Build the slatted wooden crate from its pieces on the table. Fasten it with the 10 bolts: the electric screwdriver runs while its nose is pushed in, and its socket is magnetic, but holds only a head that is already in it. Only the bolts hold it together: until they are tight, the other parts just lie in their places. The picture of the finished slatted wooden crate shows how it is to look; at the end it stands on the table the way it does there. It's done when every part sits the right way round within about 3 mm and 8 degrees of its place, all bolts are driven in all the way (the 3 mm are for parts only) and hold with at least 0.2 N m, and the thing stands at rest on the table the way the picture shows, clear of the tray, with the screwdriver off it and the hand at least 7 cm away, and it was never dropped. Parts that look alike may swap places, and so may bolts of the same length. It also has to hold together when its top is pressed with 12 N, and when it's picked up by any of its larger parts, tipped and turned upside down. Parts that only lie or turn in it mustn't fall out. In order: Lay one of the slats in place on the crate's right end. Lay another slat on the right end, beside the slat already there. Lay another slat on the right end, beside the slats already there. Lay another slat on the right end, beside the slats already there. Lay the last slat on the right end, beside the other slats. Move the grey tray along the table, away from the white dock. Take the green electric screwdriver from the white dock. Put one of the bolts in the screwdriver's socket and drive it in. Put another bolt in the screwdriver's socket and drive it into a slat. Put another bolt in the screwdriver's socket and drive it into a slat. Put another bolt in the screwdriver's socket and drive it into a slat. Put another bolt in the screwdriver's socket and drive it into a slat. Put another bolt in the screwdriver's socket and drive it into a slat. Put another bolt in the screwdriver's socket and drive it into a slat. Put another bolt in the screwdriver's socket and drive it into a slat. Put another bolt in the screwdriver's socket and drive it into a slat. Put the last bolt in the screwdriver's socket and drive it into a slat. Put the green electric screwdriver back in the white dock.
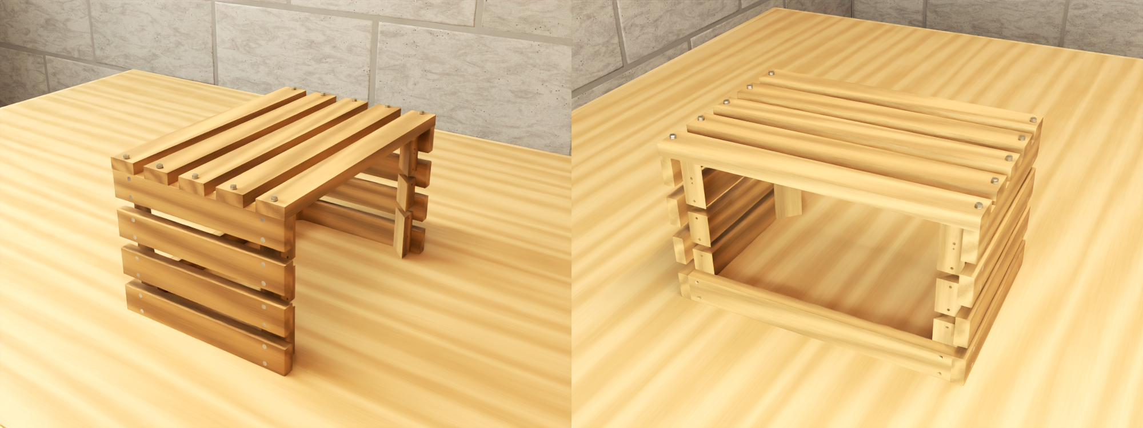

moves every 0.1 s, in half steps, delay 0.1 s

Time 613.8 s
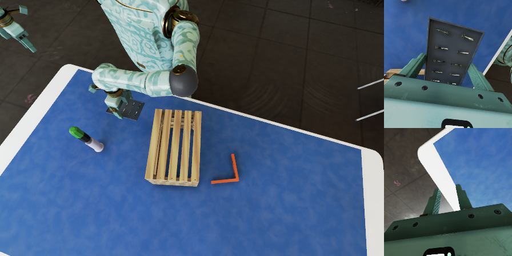C566 R320656413500600502585501447035e319603486 L432680352499600501525499597096e504606337

L563462451500502500500
L566470450
L568478449499502497500
L567484446499502497500
L561486450500502500500
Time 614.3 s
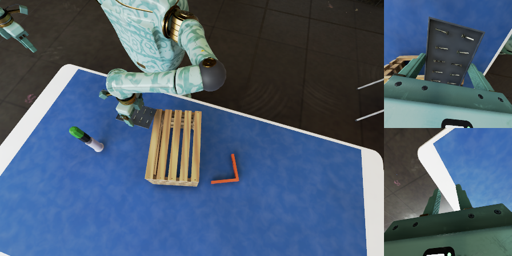C566 R321656413500600502585501447035e319603486 L449673339499600501528499596096e523605342

L556488459500502500500
L541490470
L526494482
L512494490
hold
